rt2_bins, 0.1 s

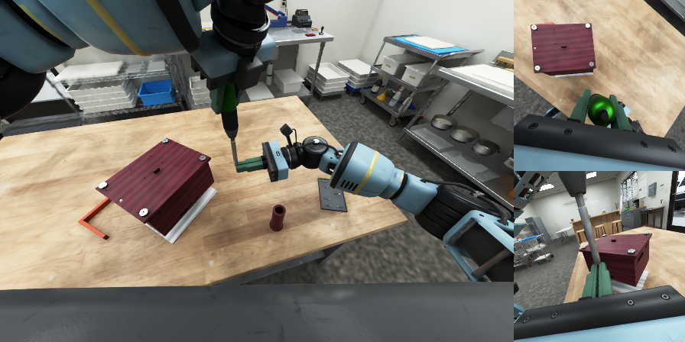R 484 41 996, -17 98 -9, 99 17 0, 2. L 487 55 1182, 32 29 -90, 67 -74 0, 32. Base. Camera 171 -1 1350, 64 -1 -77, -1 -100 0

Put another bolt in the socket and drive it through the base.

0 128 128 128 128 128 128 216 128 128 128 128 128 128 255 128 128 128
